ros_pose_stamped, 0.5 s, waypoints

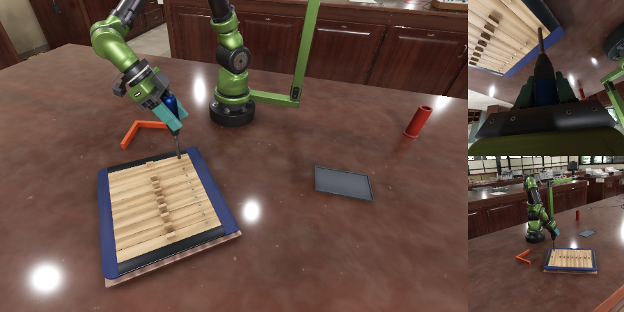R 314 -47 162, -9 57 -81, -99 -15 1, 40. Camera 785 231 508, -72 -20 -66, -29 96 2
pose: {position: {x: 0.3145, y: -0.0467, z: 0.1622}, orientation: {x: -0.720, y: 0.623, z: 0.234, w: 0.196}}
gripper: {position: 0.0400}

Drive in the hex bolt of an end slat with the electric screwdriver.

pose: {position: {x: 0.3149, y: -0.0465, z: 0.1586}, orientation: {x: -0.722, y: 0.622, z: 0.233, w: 0.196}}
gripper: {position: 0.0300}
